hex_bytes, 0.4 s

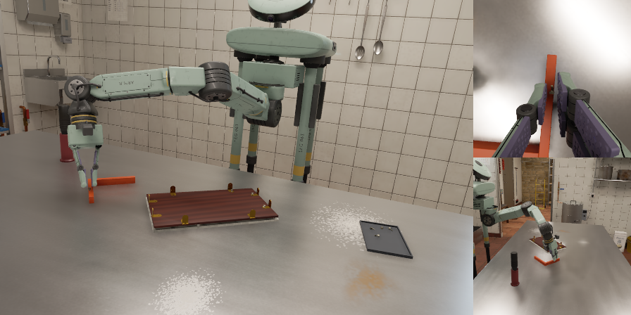R -369 358 877, 18 92 -35, -89 -1 -47, 12. Base. Camera 403, 2 29 96, 100 -8 0

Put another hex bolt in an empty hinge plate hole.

7EE7F380A7EBB1384ADE2800800800
